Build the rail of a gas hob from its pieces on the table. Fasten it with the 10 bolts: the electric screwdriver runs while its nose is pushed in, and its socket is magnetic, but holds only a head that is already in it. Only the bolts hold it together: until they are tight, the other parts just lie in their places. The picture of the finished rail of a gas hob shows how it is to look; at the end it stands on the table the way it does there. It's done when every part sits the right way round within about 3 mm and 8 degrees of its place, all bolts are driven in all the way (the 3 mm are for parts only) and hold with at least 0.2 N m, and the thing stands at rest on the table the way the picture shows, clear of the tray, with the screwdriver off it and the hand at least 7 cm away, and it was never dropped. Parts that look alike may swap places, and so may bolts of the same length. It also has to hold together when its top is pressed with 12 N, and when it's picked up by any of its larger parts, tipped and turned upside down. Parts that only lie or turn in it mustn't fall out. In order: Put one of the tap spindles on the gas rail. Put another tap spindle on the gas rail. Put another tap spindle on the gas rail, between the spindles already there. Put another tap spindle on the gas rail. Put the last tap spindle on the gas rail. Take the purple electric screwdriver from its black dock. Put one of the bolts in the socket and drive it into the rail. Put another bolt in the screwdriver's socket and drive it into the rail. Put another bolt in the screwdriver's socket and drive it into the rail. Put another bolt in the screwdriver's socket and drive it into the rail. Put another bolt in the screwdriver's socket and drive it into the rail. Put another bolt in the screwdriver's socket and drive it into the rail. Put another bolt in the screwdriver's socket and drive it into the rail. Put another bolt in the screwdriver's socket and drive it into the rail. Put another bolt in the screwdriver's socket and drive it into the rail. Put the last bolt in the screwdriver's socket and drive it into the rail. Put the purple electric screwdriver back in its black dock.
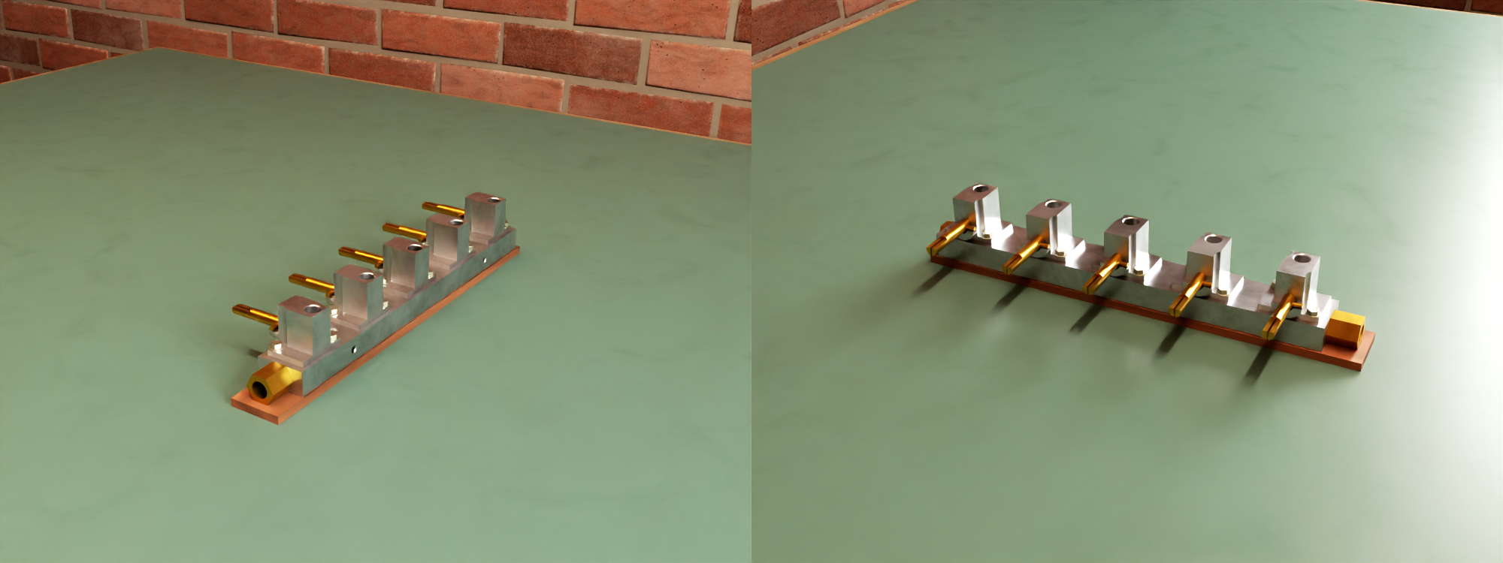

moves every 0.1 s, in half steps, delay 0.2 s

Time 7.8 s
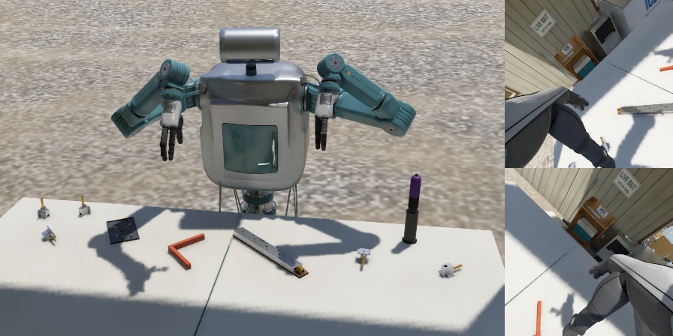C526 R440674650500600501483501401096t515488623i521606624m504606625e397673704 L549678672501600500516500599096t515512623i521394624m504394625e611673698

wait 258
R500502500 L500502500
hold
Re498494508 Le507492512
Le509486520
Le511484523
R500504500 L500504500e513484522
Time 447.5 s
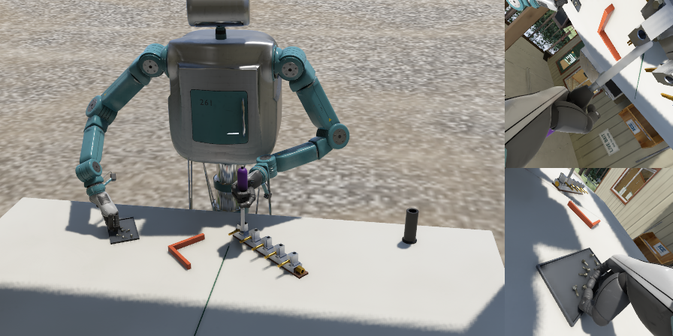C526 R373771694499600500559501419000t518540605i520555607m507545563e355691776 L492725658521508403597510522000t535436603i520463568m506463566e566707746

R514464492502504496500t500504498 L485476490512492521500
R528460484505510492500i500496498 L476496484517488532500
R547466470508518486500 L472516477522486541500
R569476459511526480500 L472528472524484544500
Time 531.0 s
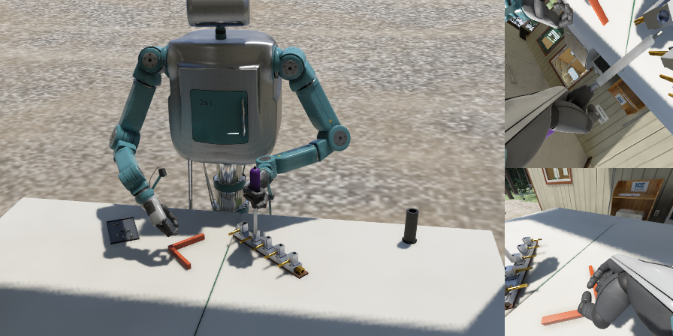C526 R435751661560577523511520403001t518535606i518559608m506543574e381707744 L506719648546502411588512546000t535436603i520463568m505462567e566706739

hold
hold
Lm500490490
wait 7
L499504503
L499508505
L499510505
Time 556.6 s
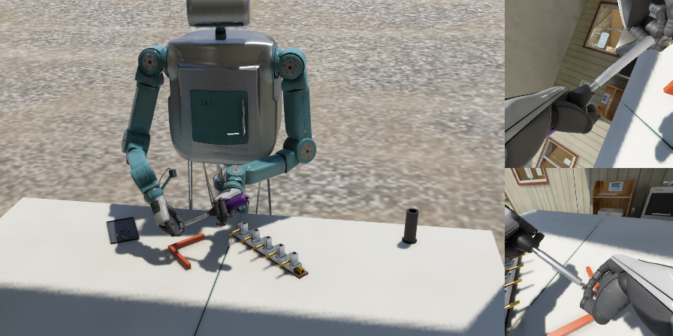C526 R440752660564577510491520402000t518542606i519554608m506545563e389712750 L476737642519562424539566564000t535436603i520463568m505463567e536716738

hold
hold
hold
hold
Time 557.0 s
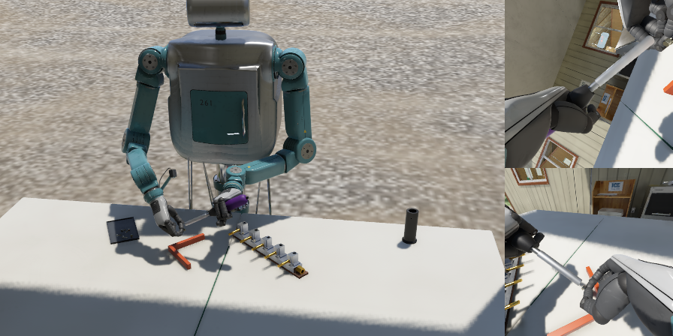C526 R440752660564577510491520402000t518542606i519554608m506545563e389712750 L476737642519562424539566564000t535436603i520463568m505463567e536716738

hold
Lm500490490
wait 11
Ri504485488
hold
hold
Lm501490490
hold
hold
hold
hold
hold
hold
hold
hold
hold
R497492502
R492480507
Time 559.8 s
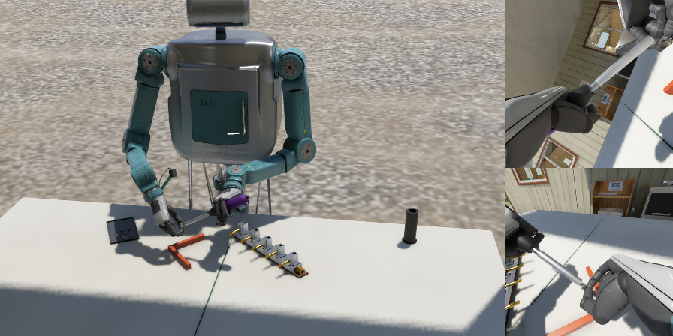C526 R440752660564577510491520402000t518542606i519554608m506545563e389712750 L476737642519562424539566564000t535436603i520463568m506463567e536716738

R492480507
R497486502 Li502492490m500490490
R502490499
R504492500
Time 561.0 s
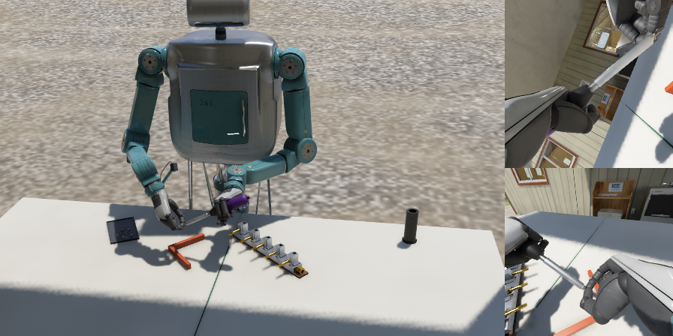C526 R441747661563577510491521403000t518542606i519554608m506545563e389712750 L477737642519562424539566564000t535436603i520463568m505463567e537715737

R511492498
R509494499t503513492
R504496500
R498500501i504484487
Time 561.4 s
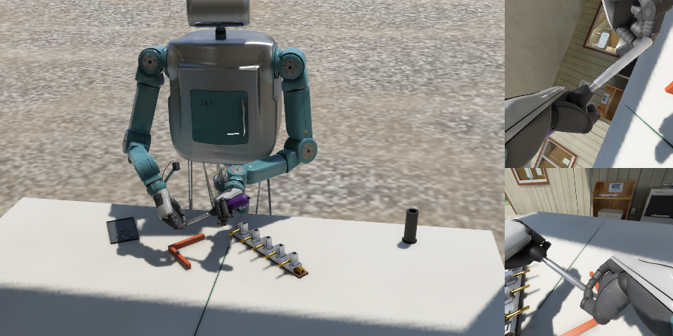C526 R442746660563577510490520403000t517542606i519554608m506545563e390712749 L477737642518562424539566564000t535436603i520463568m505463567e537715737

R497500502
R500500500
hold
hold
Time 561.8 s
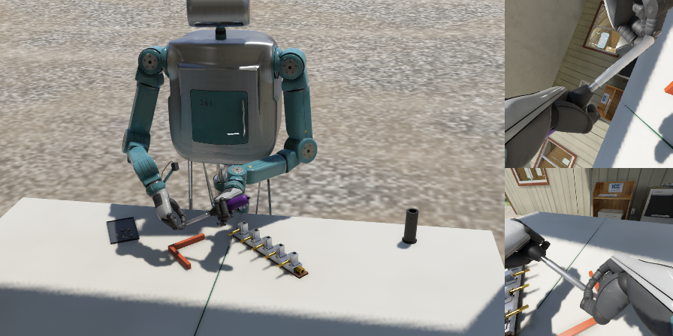C526 R442746661563577510491520403000t517542606i519555608m506545563e390712749 L477737642518563424539566564000t535436603i520463568m505463567e537715738

Lm500490491
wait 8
Lm501490490
hold
Rt503513493
hold
hold
hold
hold
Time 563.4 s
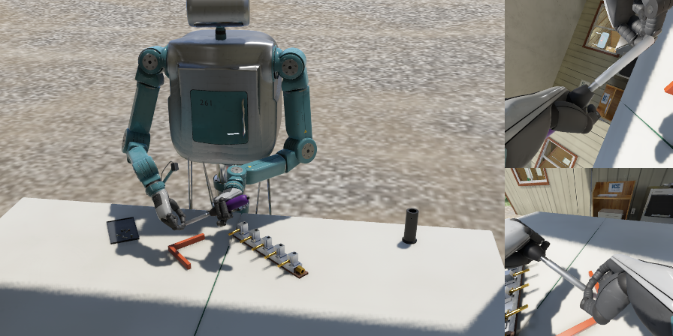C526 R441747661563577510491520403000t517542606i519554608m506545563e390712749 L477737642519562424539566564000t535436603i520463568m506463567e537715738

hold
hold
hold
hold
hold
hold
hold
hold
hold
Li502492490m500490490
hold
Rt504513493
hold
hold
hold
hold
hold
Ri504484486
hold
hold
hold
hold
hold
Li501492490
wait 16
Rt504513494
hold
hold
hold
hold
hold
hold
hold
hold
hold
hold
Rt504512494
hold
hold
hold
hold
hold
hold
hold
hold
Li502492489
hold
hold
Rt503510495i503486489
Rt501504498i501494496
Rt500499500i500501500
hold
Rt500498500i500502500
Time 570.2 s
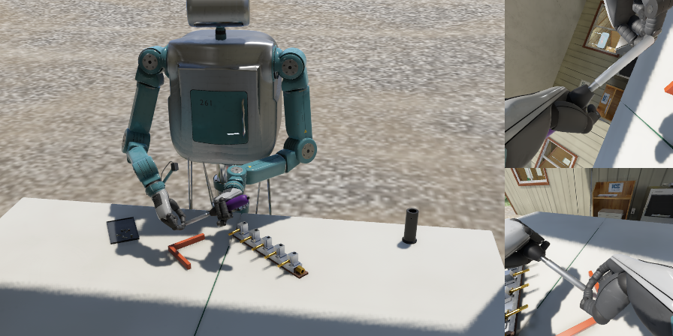C526 R441747661563577510491520403000t517541606i519554608m506545563e390712749 L477737642519562424539566564000t535436603i520463568m505463567e537715738

Rt500497500i499503500
Rt500494500i499505500m500500501
Rt501494501i500505500m500499505 Li501492489
Rm500500506
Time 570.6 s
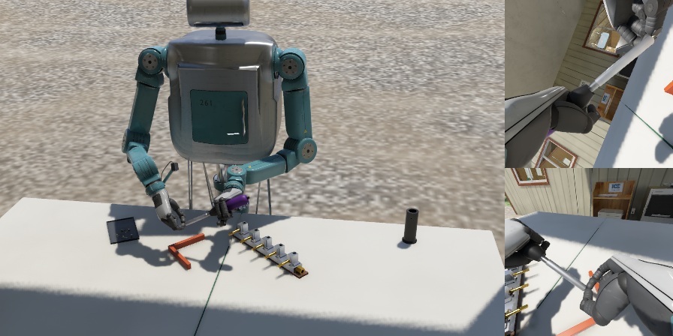C526 R442747661563577510491520403000t517540606i518557608m506545563e390712749 L477737642519562424539566564000t535436603i520463568m505463567e537715737

Rt500498500m500500506
Ri500499500m500500506
R490506503500498500500m500499505
R481510504500494500500t500501500i500498500m500499504
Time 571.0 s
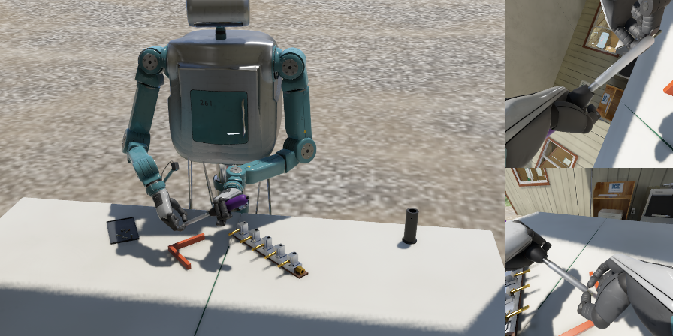C526 R442746660564577510491520402004t518534607i518561608m506544569e390712749 L476737642519562424539566564000t535436603i520463568m505463567e537716738

R474516504500484500500t500502500i500498499m500500501 L507494500501500497500
R473516502500474500500t501505499i501496498m500500498 L516488500500500496500i501492490
R478514502500474500500t500500501i500499500m500500501 L532480500498502485500
R486510499500480500500t500499501i500501501 L545470501494504471500
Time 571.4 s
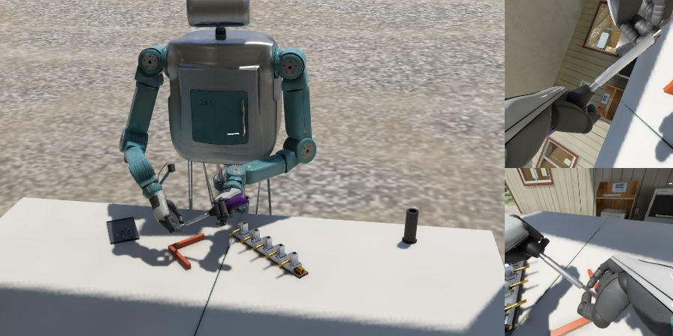C526 R439748661563577514497520402002t517535606i518560608m506543574e387711749 L477737642520562424540566564000t535436603i520463568m505463567e537716738

R493506500500488500500i499502501 L555464507490506459500
Rt500499500 L558462512488506452500e563484497
L559462514486506448500
L561462513486506445500
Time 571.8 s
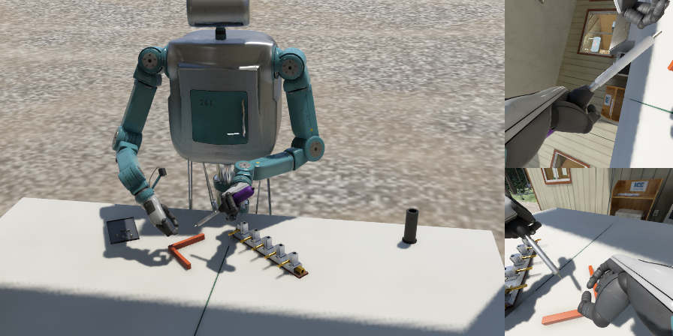C526 R435751662560577523511520403001t518535607i519559608m506543574e383708745 L486731643529553420554560559000t535436603i520463568m505463567e546714738

L564462514485504444500
L566462514484504445500
L562468515484502449500
L554476510487500454500
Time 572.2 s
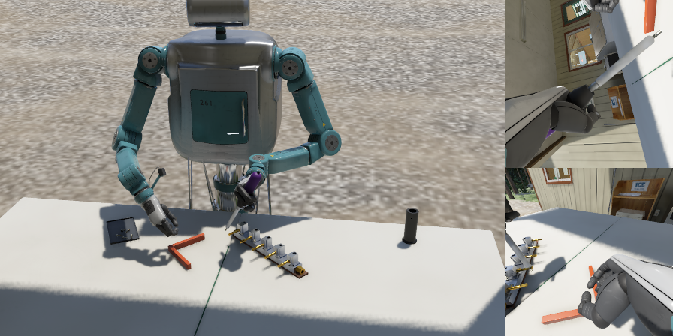C526 R435751662560577523512520403001t518535607i518560608m506543575e383708744 L500722645542529414577539550000t535436603i520463568m505463567e560709738

L536490507491500468500
L518504503495500484500i502492490
L508512502498500492500
L507512500499500494500
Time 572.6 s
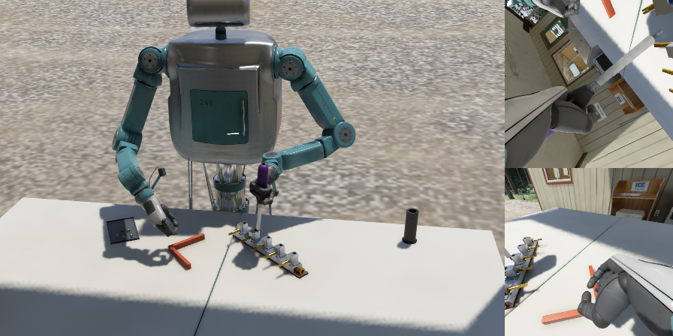C526 R435751662560577523512520403001t518535607i518560608m506543575e383708744 L511716647546505411587516546000t535436603i520463568m505463567e571703739

L507510500
L504508500501498497500
hold
L500500500
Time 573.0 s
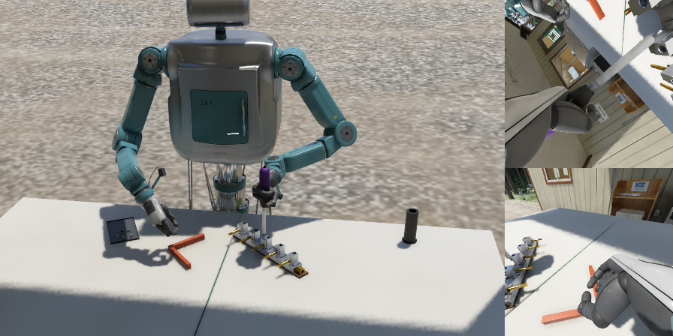C526 R435751662560577523512520403001t518535607i518560608m506543575e383708744 L513718648546501411588512546000t535436603i520463568m505463567e572703740

hold
hold
Lm501490491
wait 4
Li501492489
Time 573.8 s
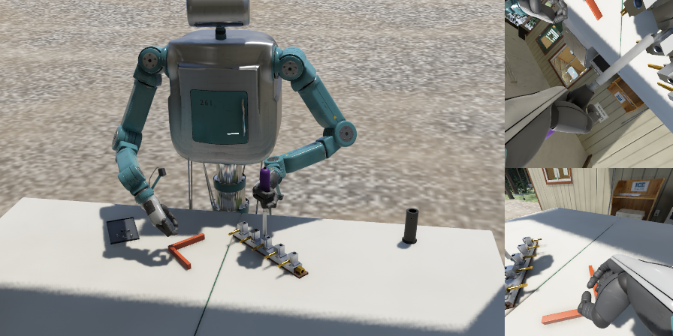C526 R435751662560577523512520403001t518535607i518560608m506543575e383708744 L513719648547501412588511546000t535436603i520463568m506463567e572703740

hold
Lm500490490
hold
hold
hold
hold
hold
hold
Lm500490490
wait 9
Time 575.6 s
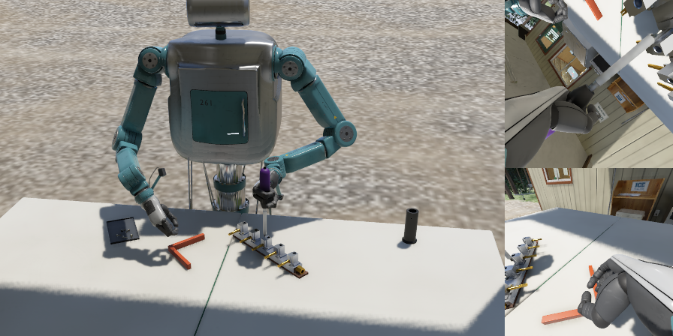C526 R435751662560577523512520403001t518535607i518560608m506543575e383708744 L513719648547501412588511546000t535436603i520463568m506463567e572703740

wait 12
Li501492490m500490491
hold
hold
hold
hold
hold
hold
hold
hold
hold
hold
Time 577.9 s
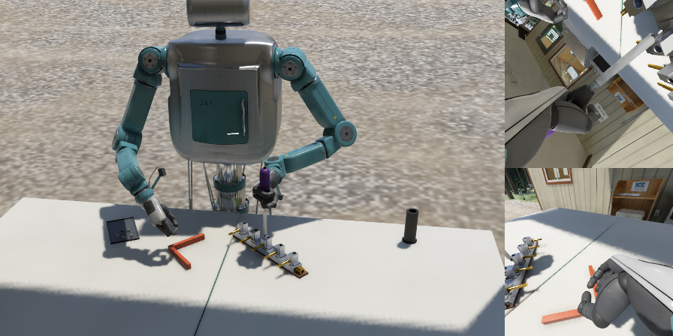C526 R435751662560577523512520403001t518535607i518560608m506543575e383708744 L513719648547501412588511546000t535436603i520463568m505462567e572703740

hold
Lm500490490
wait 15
Li502492489
hold
hold
Lm501491490
hold
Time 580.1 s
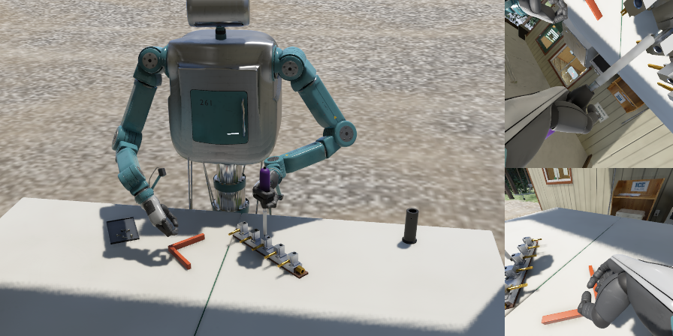C526 R435751662560577523512520403001t518535607i518560608m506543575e383708744 L513719648547501412588511546000t535436603i520463568m505463567e572703740

hold
hold
Lm500490490
hold
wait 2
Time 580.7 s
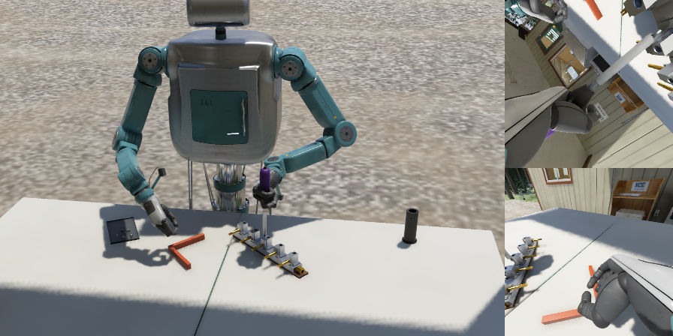C526 R435751662560577523512520403001t518535607i518560608m506543575e383708744 L513719648547501412588511546000t535436603i520463568m506463566e572703740

Li501492490
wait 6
Lm500490491
hold
hold
hold
hold
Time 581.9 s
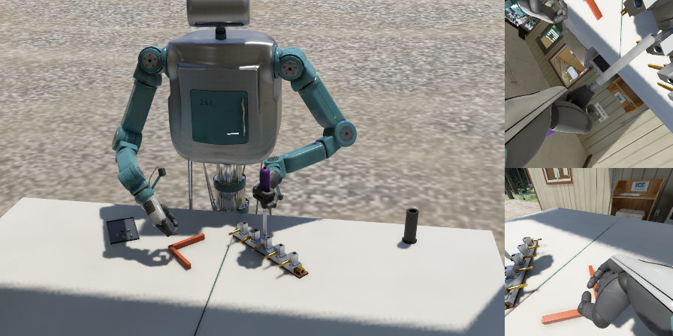C526 R435751662560577523512520403001t518535607i518560608m506543575e383708744 L513719648547501412588511546000t535436603i520463568m505463567e572703740

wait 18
L500502500
L502506499
L503510498
L503508498e505496492
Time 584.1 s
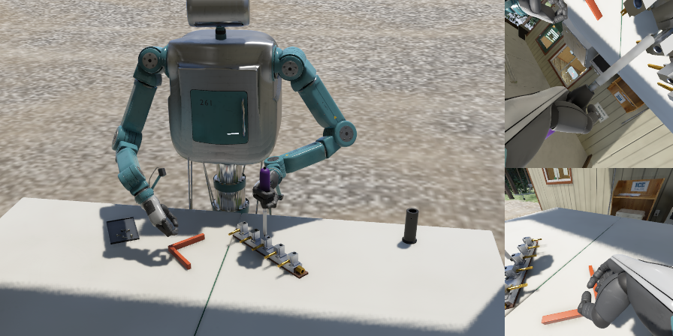C526 R435751662560577523512520403001t518535607i518560608m506543575e383708744 L513719648547501412588511546000t535436603i520463568m505463567e572703740

L503508501
L501508502
L500508500
L499506498
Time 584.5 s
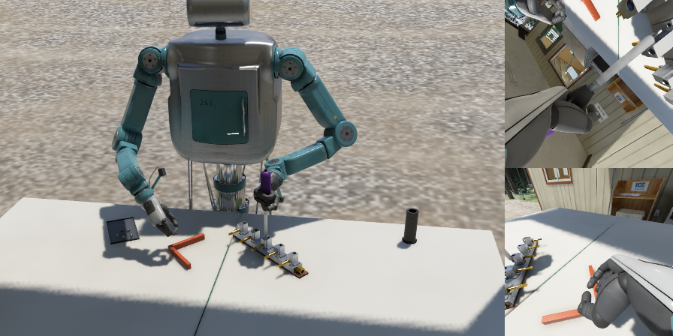C526 R435751662560577523512520403001t518535607i518560608m506543575e383708744 L514721647547501412588511546000t535436603i520463568m505463567e572703739

L501504497m500490490
L502504499
hold
L500502500
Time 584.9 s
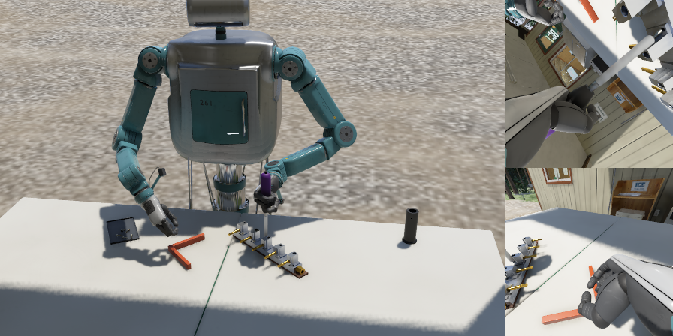C526 R435751662560577523512520403001t518535607i518560608m506543575e383708744 L514723647547501412588511546000t535436603i520463568m505463567e572703739

L500504500
hold
L500504500
L500504500
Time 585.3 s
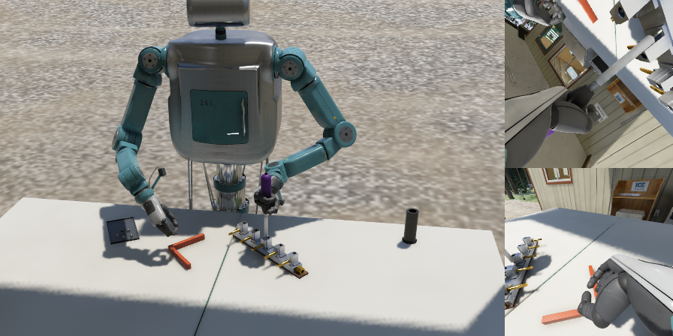C526 R435751662560577523512520403001t518535607i518560608m506543575e383708744 L514724647547501412588511546000t535436603i520463568m505463567e571703739

L498504501
L498504501m501490490
L500506500
L500504500
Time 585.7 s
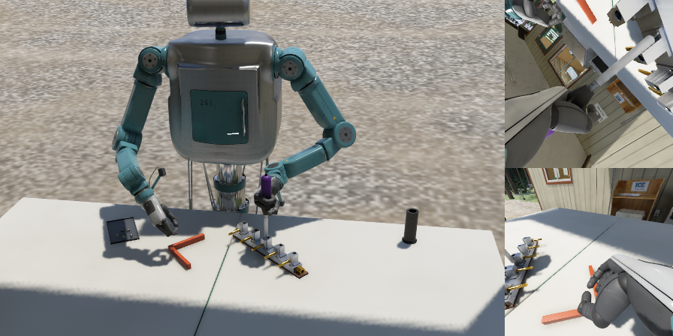C526 R435751662560577523512520403001t518535607i518560608m506543575e383708744 L514725647547501412588511546000t535436603i520463568m505463567e571703739

L500504500
L500498500
hold
hold
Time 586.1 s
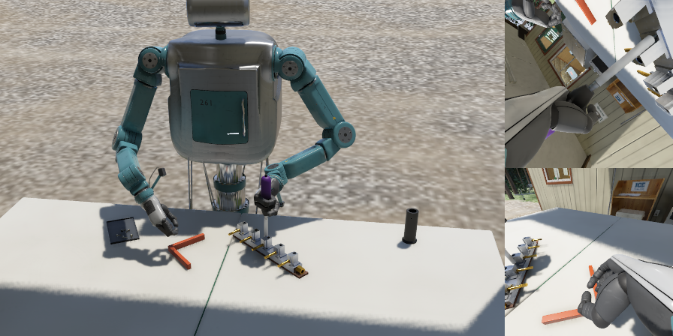C526 R435751662560577523512520403001t518535607i518560608m506543575e383708744 L514725647547501412588512547000t535436603i520463568m506463567e571703739

hold
hold
L500500500m500490490
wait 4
R497500502499494503500
R491502505497486506500 L498502501498502501500
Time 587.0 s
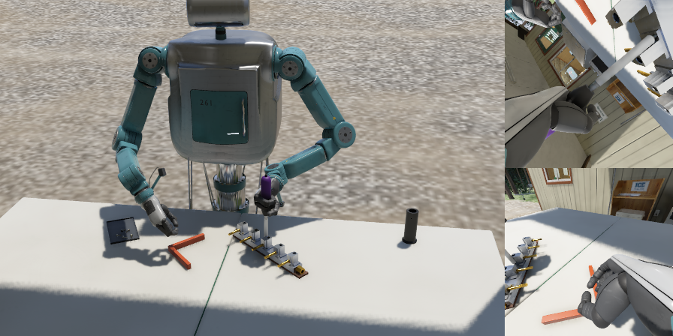C526 R435751662560577523512520403001t518535607i518560608m506543575e383708744 L514725647547501412588511546000t535436603i520463568m506463567e571703739

R484502505494474513500 L498506501497502499500
R478500506491462519500 L500508500499500498500
R475502508489454520500 L500510500
R473506509489448520500 L500510500
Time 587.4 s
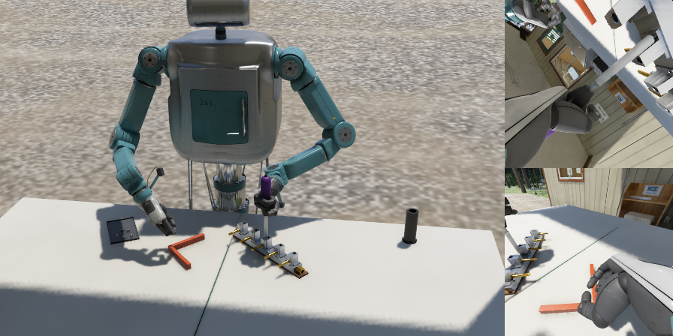C526 R433751663551581528524518405001t518535607i518560608m506543575e381707743 L514725647546500411588512546000t535436603i520463568m505463567e571703739

R471506510489444520500 L500510500
R471506510488442519500
R471506510489444516500
R471506510489446513500 L501508502
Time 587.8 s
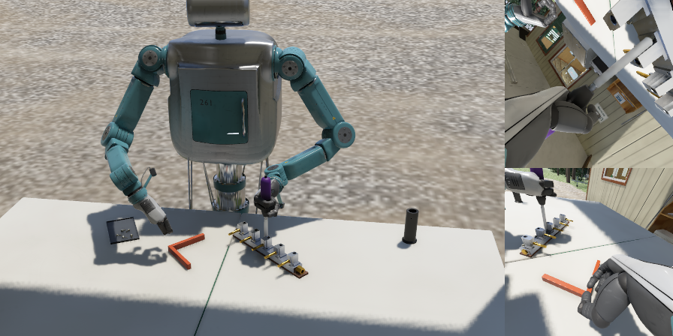C526 R426753665525590535557516419001t518535607i518560608m506543575e377702736 L514726647546500411588512546000t535436603i520463568m505463567e571704739

R474506511491446512500
R475506512492444510500 L501510502
R472504512491442508500
R472504512491442505500 L500508500
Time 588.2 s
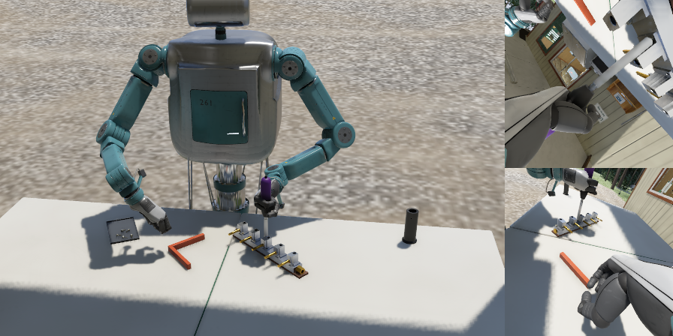C526 R419754668501594533583518447001t518535607i518560608m506543575e375698730 L514726647546500411588512546000t535436603i520463568m505463567e571704739

R470504513492442502500 L500508500
R467506515491442501500
R466506513493442500500 L501510502
R466506513494440497500
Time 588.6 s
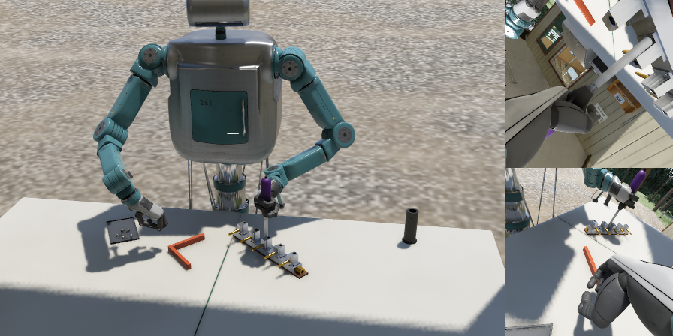C526 R412755671486596523597518486001t518535607i518560608m506543575e374694726 L514727647546501411588512546000t535436603i520463568m505463567e570704739

R468506512494442494500
R466506513496444493500 L498508501
R466506513495444491500 L499508503
R466506513496442489500 L501508502
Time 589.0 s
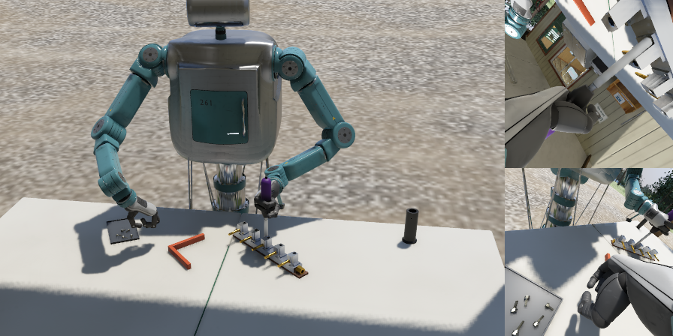C526 R404757674481598511595515527001t518535607i518560608m506543575e373692724 L514727647546501411588512546000t535436603i520463568m505463567e570704739

R465506511499442487500 L501510502
R465506511500442484500
R467506510500446484500
R468502509500450484500 L501510502
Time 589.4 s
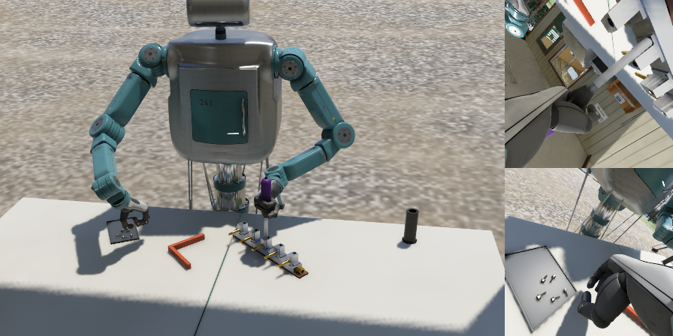C526 R396758676488599502576508565001t518535607i518560608m506543575e373689721 L514727647546501411588512546000t535436603i520463568m505463567e570704739

R478502506499462487500
R485502502499474491500
R494502501500486496500
L500510500
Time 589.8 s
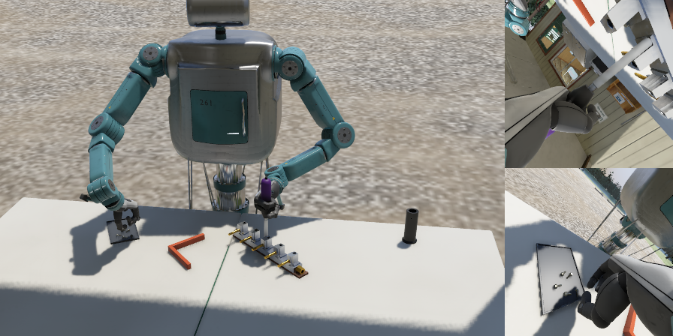C526 R391759678499600499552501586001t518535607i518560608m506543575e373688719 L514727647546501411588512546000t535436603i520463568m505463567e570704739

R500500500
R499500498501500502500 Li502492490m500490491
hold
hold
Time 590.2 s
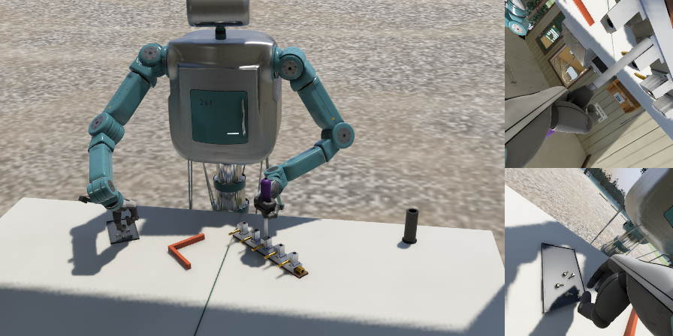C526 R390759678501600499548501588001t518535607i518560608m506543575e373687719 L514728647547501412588512546000t535436603i520463568m505463566e570704739

hold
hold
hold
hold
hold
Lm501490491
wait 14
Li501492490
hold
hold
hold
hold
hold
hold
hold
Li502492490
hold
hold
hold
hold
hold
Lm500490490
hold
hold
hold
hold
hold
hold
hold
hold
hold
hold
hold
Lm501491490
hold
Li502492491
hold
hold
hold
hold
hold
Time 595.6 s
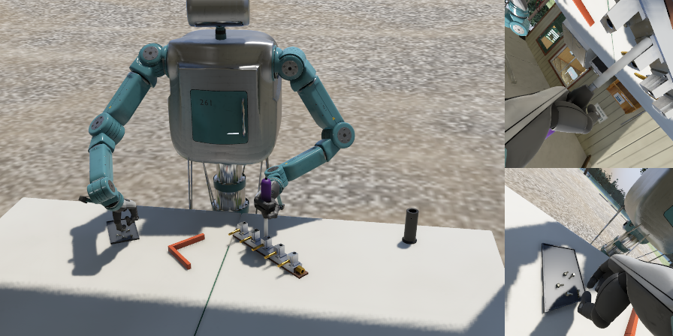C526 R390759678500600499548501588001t518535607i518560608m506543575e373687718 L514728647546501411588512546000t535436603i520463568m506463567e570704739

Li501492490
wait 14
Li502492490
hold
hold
hold
hold
hold
hold
hold
hold
hold
hold
R498504501500498500500t500499500i500501500 L501508502
R496518500500494500500 L499502503
R491530501500492500500t500498500i500501500 L499496503499500498500
R491536501500492500500 L501492502500500500500
R492536502500492500500 L501490502m500490490
R496528500 L502486499
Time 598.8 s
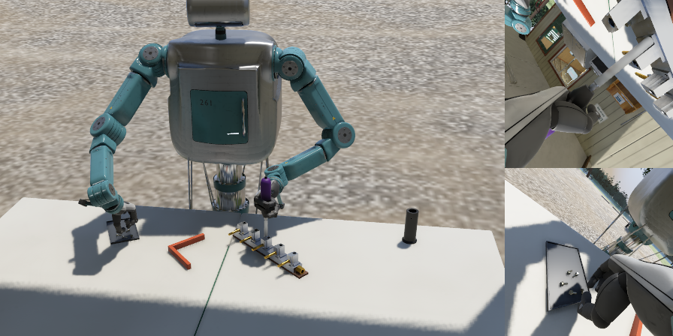C526 R389762678500600499545501589003t518534607i518560608m506543575e375688718 L514727647546501411588512546000t535436603i520463568m506463567e571704739

R497518502500498500500 L502484499
R499512503500498500500 Li501492490
R499508503 L500498500
R497504506
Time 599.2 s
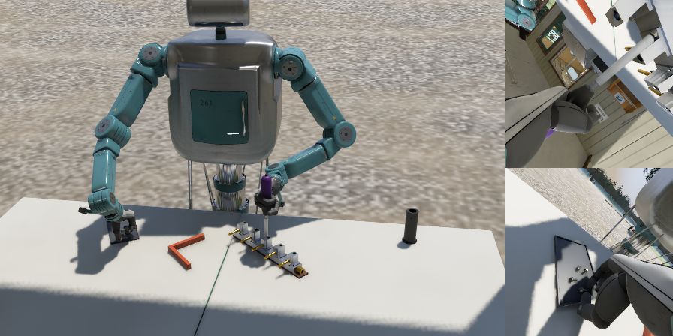C526 R388768678501600499542500591004t518533607i518561608m506543575e379688715 L514724647546500411588512546000t535436603i520463568m506463567e571703739

R494502510
R495500512
R498502513
R500502512
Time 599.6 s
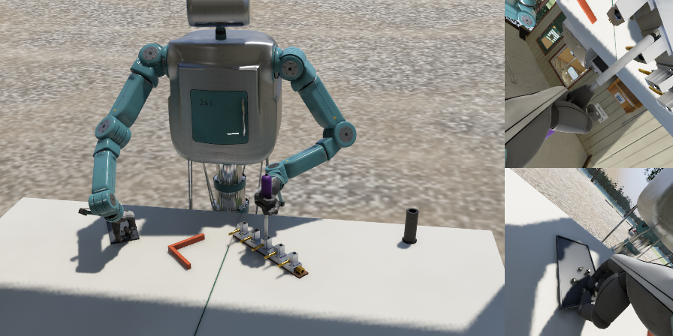C526 R387769680500600499541501591004t518533607i518561608m506543575e379689716 L514724647546500411588512546000t535436603i520463568m505463567e571703739

hold
R504500500 Li501492489
R507500496
hold
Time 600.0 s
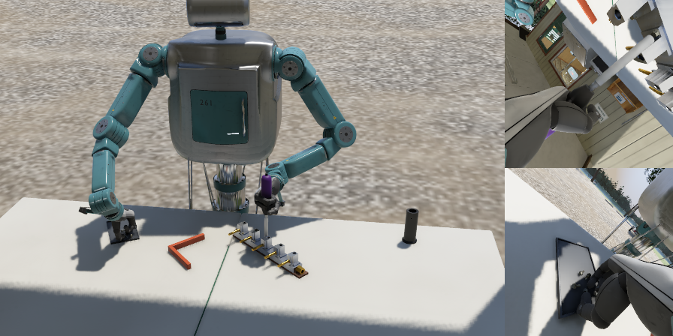C526 R387769682500600499541501591004t518533607i518561608m506543575e376690719 L514724647546500411588512546000t535436603i520463568m505463567e571703739

hold
R500500500
hold
hold
